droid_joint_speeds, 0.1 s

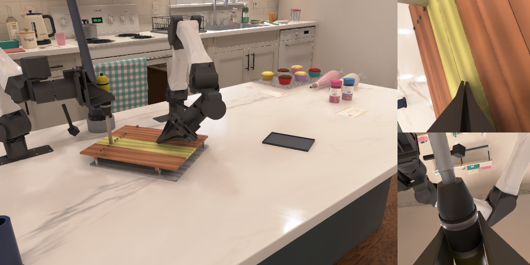R joints 24 -32 161 -41 34 2, 256 -56 946, 17 98 2, -98 17 1, 32. L joints 20 30 97 45 38 9, 353 45 814, -20 -76 -62, 16 60 -79, 2. Camera 1176 -420 1209, -75 55 -37, 60 80 -3

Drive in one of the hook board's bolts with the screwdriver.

[0.00, 0.00, 0.00, 0.00, 0.00, 0.00, 0.71, 0.00, 0.00, 0.00, 0.00, 0.00, 0.00, 0.98]
